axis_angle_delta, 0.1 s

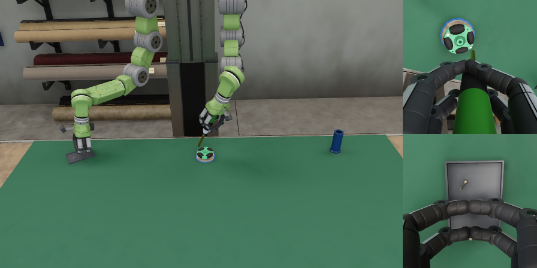R 427 -489 25, 11 -18 -98, -85 -52 0, 0, tips 18 -6 129, 18 5 128, -18 7 129, -18 -7 129. L 460 83 163, -14 -37 -92, 50 -83 25, 0, tips 21 0 142, 18 -7 146, -18 2 141, -18 10 146. Base. Camera 1722 96 963, -83 -3 -55, -1 100 -3

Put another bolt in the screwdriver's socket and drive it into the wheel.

right position: 0.0 0.0 0.0; gripper: 0.1; thumb: 0.0 0.4 -0.3; index: 0.0 -0.8 -0.4; middle: 0.0 -1.0 -0.6; ring: 0.0 1.0 -0.6
left position: 0.0 0.0 0.0; thumb: -0.3 -2.4 -1.7; index: 0.0 4.6 -3.8; middle: 0.0 3.3 -2.8; ring: 0.0 -4.5 -3.5
base: 0.0 0.0 0.0
